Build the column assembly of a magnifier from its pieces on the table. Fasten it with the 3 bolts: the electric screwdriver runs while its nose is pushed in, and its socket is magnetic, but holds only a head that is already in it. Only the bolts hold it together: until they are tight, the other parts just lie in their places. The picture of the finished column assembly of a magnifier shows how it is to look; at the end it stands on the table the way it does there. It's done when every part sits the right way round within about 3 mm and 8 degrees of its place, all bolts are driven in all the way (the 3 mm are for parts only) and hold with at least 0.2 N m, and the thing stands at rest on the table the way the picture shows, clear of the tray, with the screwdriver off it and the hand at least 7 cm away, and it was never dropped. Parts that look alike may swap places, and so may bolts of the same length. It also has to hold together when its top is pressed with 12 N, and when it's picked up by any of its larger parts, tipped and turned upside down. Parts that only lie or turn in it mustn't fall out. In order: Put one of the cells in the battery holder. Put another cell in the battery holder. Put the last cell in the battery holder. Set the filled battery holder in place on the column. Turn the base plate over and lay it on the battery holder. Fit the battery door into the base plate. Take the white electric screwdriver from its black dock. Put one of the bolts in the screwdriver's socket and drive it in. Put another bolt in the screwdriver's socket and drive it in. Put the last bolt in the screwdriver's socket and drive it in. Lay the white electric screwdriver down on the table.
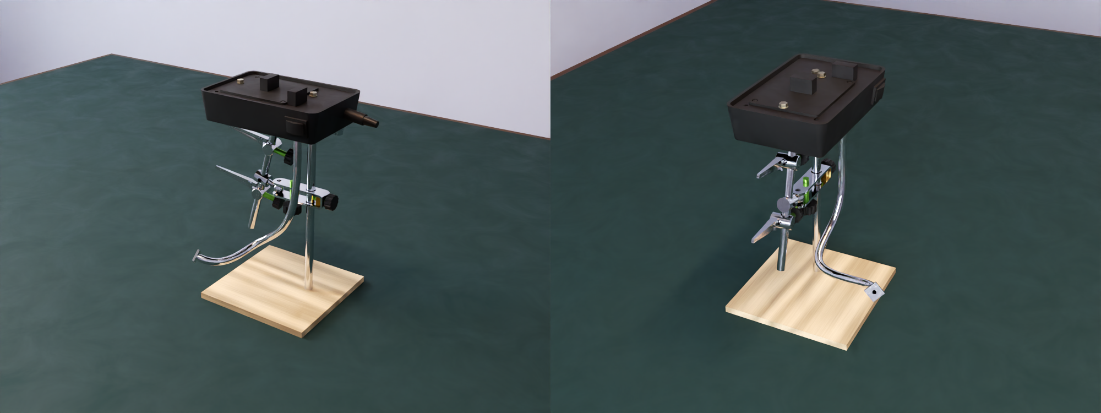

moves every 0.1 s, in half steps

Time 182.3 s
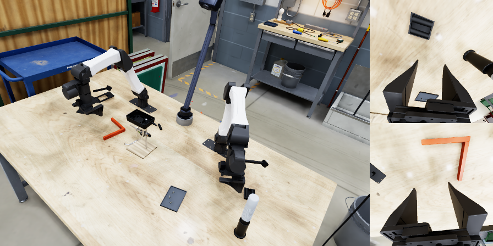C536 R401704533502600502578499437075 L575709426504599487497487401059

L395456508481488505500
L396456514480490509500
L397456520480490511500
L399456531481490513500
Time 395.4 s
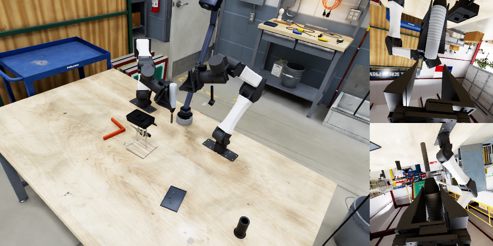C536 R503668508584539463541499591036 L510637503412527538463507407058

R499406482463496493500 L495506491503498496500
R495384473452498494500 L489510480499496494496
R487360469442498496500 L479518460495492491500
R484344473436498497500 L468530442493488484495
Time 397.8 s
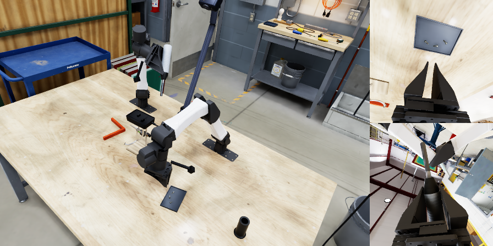C536 R491620500580512441543558569036 L502716426496600502472501404015

L510524488
hold
L503504496500500498500
hold
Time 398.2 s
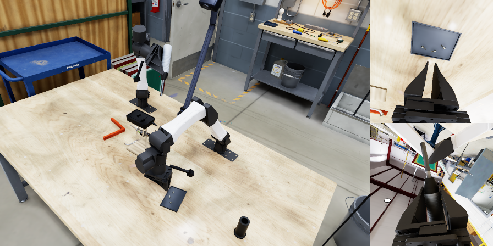C536 R491620500580512441543558569036 L503719425501600502470502405015

hold
hold
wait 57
L502504498500490498500
L506504499500480498500
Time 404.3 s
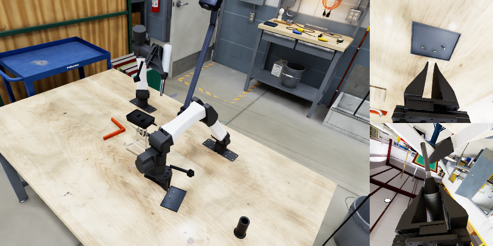C536 R491620500580512441543558569036 L503719425501600502472502404015

L510506502498462498500
L512506502498446498500
L513508504498428498500
L513510504498418498500
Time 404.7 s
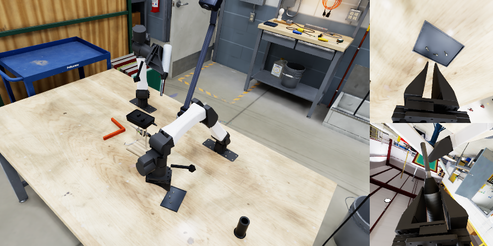C536 R491620500580512441543558569036 L505720426501600502506501400015

L513514506500418498500
L513516506500422498500
L510514504500438500500
L507514505500454500500
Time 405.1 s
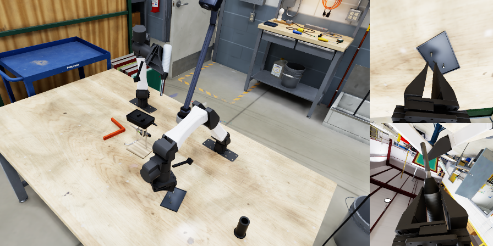C536 R491620500580512441543558569036 L507722427501600502554501416015

L504514503500472500500
L502512502502486498500
L500506500
hold
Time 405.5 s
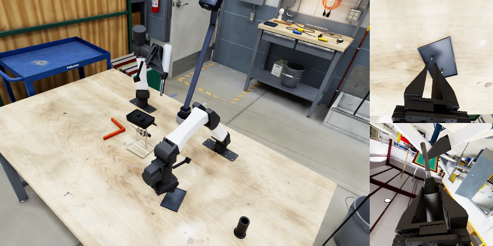C536 R491620500580512441543558569036 L508724428501600503564501423015

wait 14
L498504500500500502500
L496504499500502502500
L498506500500504502500
L500510500498504502500
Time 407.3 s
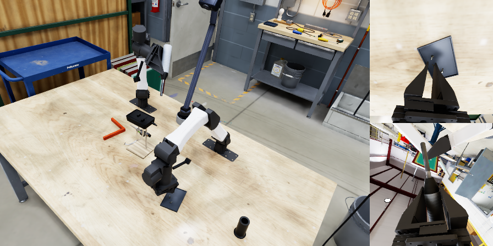C536 R491620500580512441543558569036 L507725428501600502563501422015

L500514502
L498514502500504502500
L498514502
L498516502500504500500
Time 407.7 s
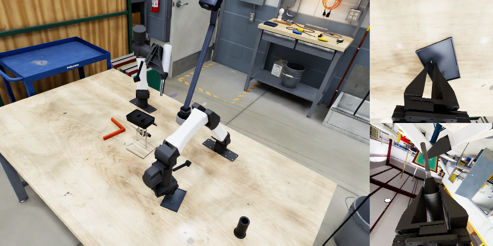C536 R491620500580512441543558569036 L507728428500600502562502421015

L497516504
L500514502
L500514502
hold
L499514504
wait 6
L504512503502500498500
L508510501503498496485
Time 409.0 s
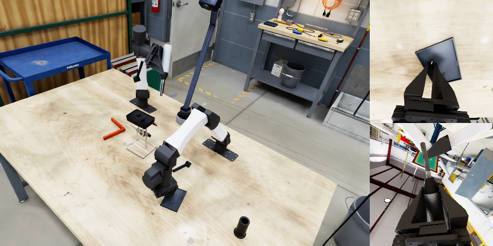C536 R491620500580512441543558569036 L507729428500600502562502421015

L506508503
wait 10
L504508503
L499502504502500498500
L493494507502498502500
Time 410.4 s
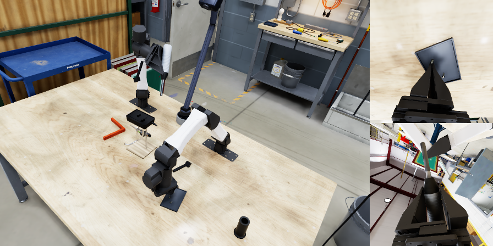C536 R491620500580512441543558569036 L507729428501600502561501421001

L490480510501492506500
L483462517502484513500
L467444527502472523500
L453432538505460531500
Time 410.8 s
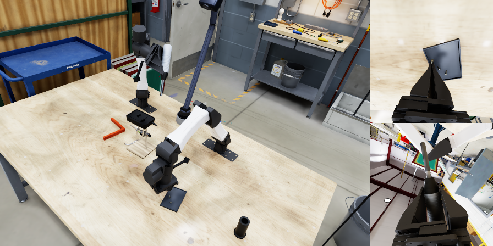C536 R491620500580512441543558569036 L504724431493600503569508428001

L447422549510452534500
L446418555516450537500
L447414560519450540500
L451410560524454539500
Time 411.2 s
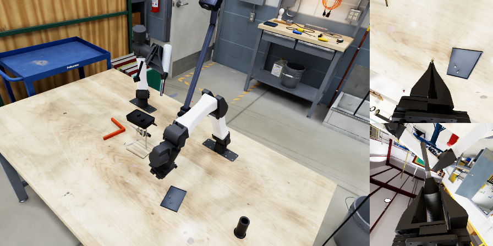C536 R491620500580512441543558569036 L494708441467594505584532457001

L455402561528456537500
L459396560532460538500
L467394561534464536500
L474392565537468535500
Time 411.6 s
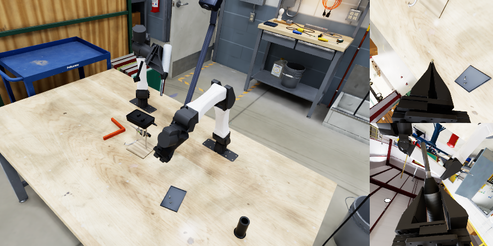C536 R491620500580512441543558569036 L485688453441580511580559491001

L483396562537472531500
L491398561540474529500
L499398565544478528500
L508400568544484528500
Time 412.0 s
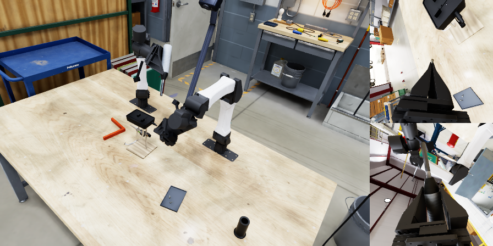C536 R491620500580512441543558569036 L483668464424563518565572523001

L512404569544490526500
L517414566539494521500
L517430554532496514500
L515448541523498508500
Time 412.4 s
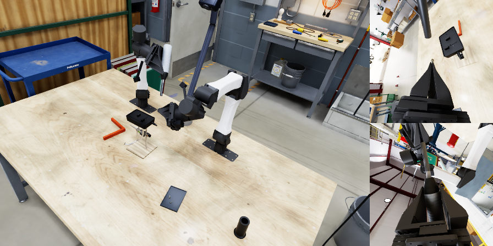C536 R491620500580512441543558569036 L486651476415545528553572546001

L509466528511498504500
L505480517
L502490511
hold
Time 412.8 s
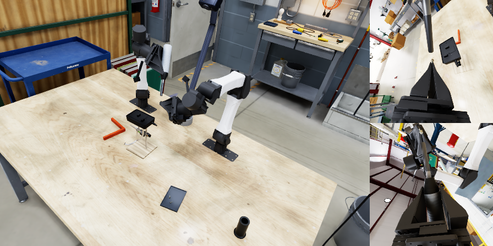C536 R491620500580512441543558569036 L487647480414542529551570550001

hold
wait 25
L501494504
L501490508
L502486513
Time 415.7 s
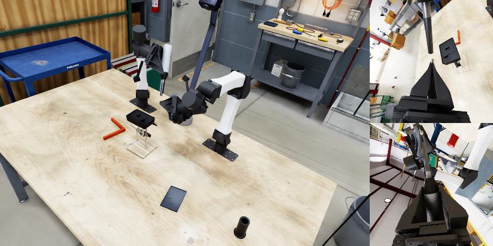C536 R491620500580512441543558569036 L487646481414542529551570550001

L504486513
L502488511
L501490506
hold
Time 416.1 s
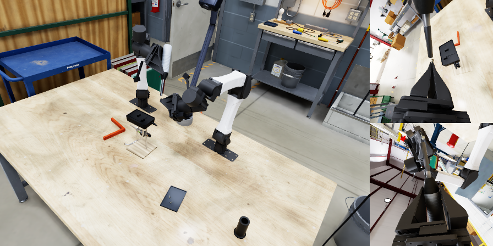C536 R491620500580512441543558569036 L487645482414542529551570550001

hold
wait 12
L499496504
L499494506
L499490506
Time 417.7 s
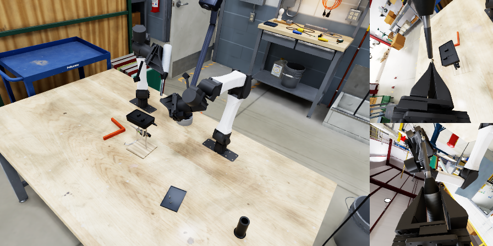C536 R491620500580512441543558569036 L487645482414542529551570550001

L499490506
L501490506
R500438512 L501492504
R500438510 L499492504
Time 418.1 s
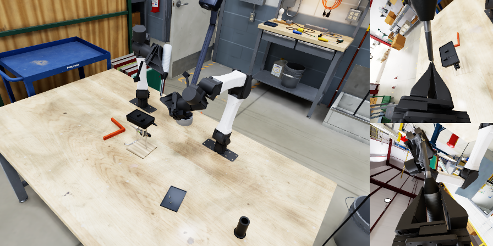C536 R491620500580512441543558569036 L487644483414542529551570550001

R501444508476500498500 L501490506500502502500
R501446508 L501490506
R497448506478500498500 L501490504502502502500
R497450504 L500492502
R499452504480500499500 L499490504
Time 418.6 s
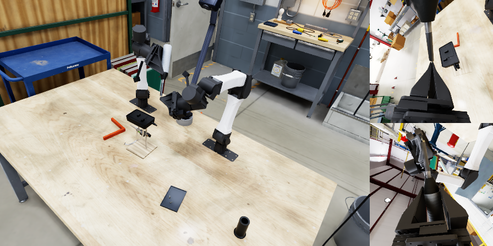C536 R491621500580512441543558569036 L487644483414542530551570550001

R497454504
R497454504480502499500 L501488504501502504500
R498456502482502499500
R498454502
R497452504480500499500 L501490504
R499454504482500499500 L500486502
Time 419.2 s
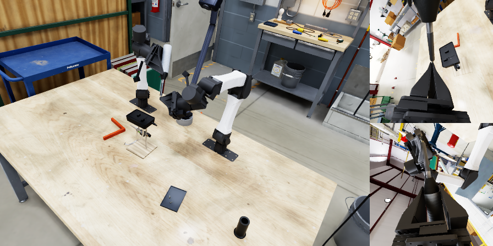C536 R491621500580512441543558569036 L487643483414542530551570550001

R503458505 L499484504503502505500
R497462504486500498500 L502486502514500498500
R498466502 L503486507528496493500
R500466502486500498500 L505486509537494488500
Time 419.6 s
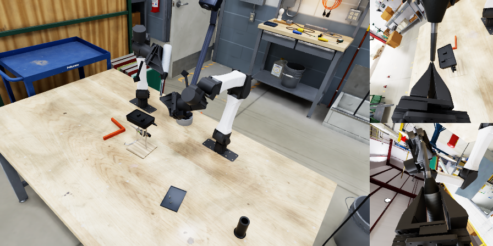C536 R491621500579512440543558569036 L487643483415543532553560560001

L505486509534494490500
R500466500486500500500 L502484511523498496500
L503484509
hold
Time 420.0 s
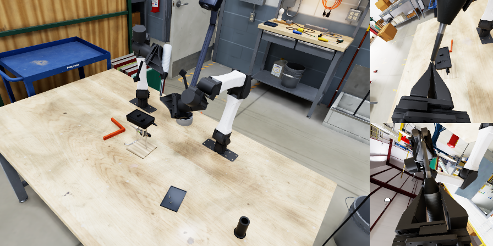C536 R491620500579512441543559569036 L487643483417544534554549568001

L503484509
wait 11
R496468499 L502482511503506507500
R495472495488504500500 L503476515505508509500
R495480493489512494500 L505472517504508511500
R493486493493524484500 L507468519504508513500
R492492490494532477500 L506468521504510513500
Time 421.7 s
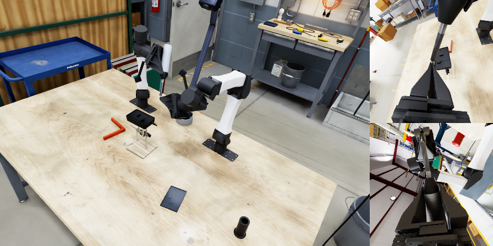C536 R491620500575507434551557565036 L487643484417543535554549568001

R492492490495536473500
R491492492493536470500
R491490492493536470500
R491490494495534471500
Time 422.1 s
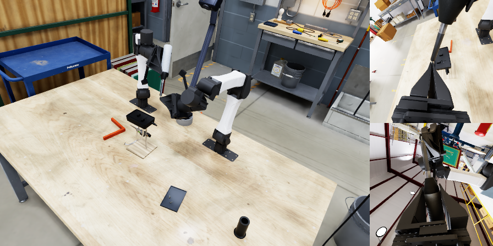C536 R491620500559493420573546550036 L487643484417544535554549568001

R489490494495534471500
R490492496495534471500
R490492496495534471500
R491492494495534471500
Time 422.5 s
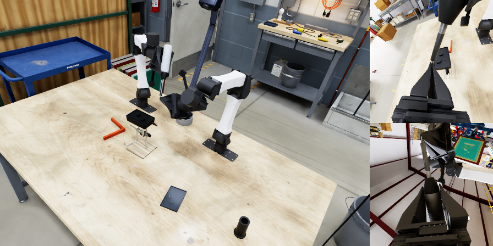C536 R490620500540483410589532533036 L487643484417544535554549568001

R491496492497534471500
R493498493497534471500
R495498495495534471500 L506464521
R494492497494528475500 L507466519
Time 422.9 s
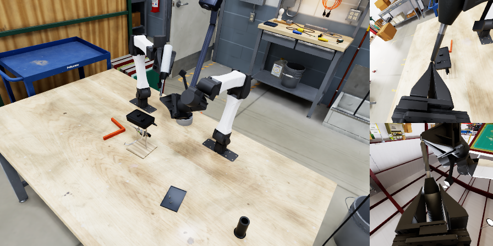C536 R490620500516477404598516513036 L487644483417544535554549569001

R496482499493514483500 L505472517502508511500
R497470504490504488500 L503476515503506509500
R497460508486500489500 L503480509501504506500
R496456510 L503484509501502506500
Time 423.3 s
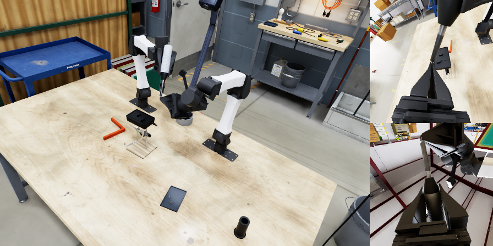C536 R490620500512476404599513510036 L487644483417544534554548569001

R496456510486500489500 L500484510501504506500
hold
hold
hold
R496454510
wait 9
R496452510
R496446511482500489500 L501490506501502504500
R495440515480498488500 L499494504502502502500
R495438515478498486500 L500496502502502500500
R497436518 L500498502502500500514
R495434517 L499498504502502500510
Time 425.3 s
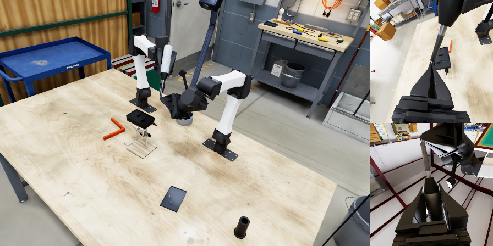C536 R490620500512476404599512509036 L487644483417544535554548569003

hold
hold
hold
hold
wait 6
